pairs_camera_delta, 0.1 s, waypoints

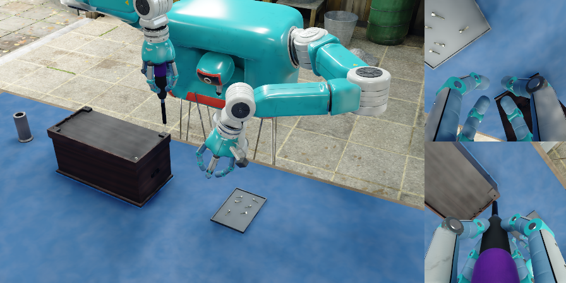R -130 -142 1159, 3 83 56, 89 24 -39, 22, tips 0 -18 122, 18 0 122, 0 17 123, -18 0 122. L -3 71 1148, -31 75 58, -28 52 -81, 24, tips 0 19 123, 18 0 123, 0 -19 124, -19 0 123. Base. Camera 837, 0 -83 -56

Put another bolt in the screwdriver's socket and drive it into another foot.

R: position x=+3 y=+2 z=+7 rotation rx=+0.5 ry=-1.2 rz=+0.8 grip=-14 thumb thumb_x=+0 thumb_y=+24 thumb_z=-16 index index_x=-33 index_y=-3 index_z=-23 middle middle_x=+1 middle_y=-34 middle_z=-25 ring ring_x=+34 ring_y=-2 ring_z=-25 | L: position x=+16 y=+29 z=+9 rotation rx=-7.5 ry=+23.6 rz=+9.5 grip=+1 thumb thumb_x=+0 thumb_y=+0 thumb_z=+0 index index_x=+0 index_y=+0 index_z=+0 middle middle_x=+0 middle_y=+0 middle_z=+0 ring ring_x=+0 ring_y=+0 ring_z=+0 | base forward=+0 left=+0 turn_left=+0.0
